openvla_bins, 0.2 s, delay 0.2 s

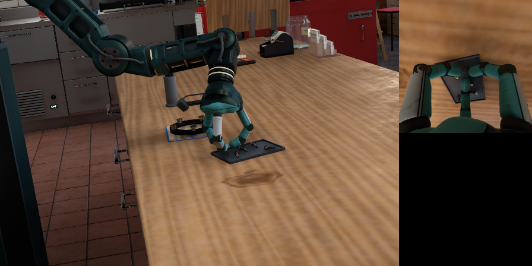R 62 37 1413, 11 96 26, 30 -28 91, 16, tips 0 -16 136, 14 8 137, -14 8 136. Base. Camera 1194, -11 -96 -27

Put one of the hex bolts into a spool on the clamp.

128 132 129 128 128 128 28 128 128 128 128 128 128 128 128 128 128 128 128
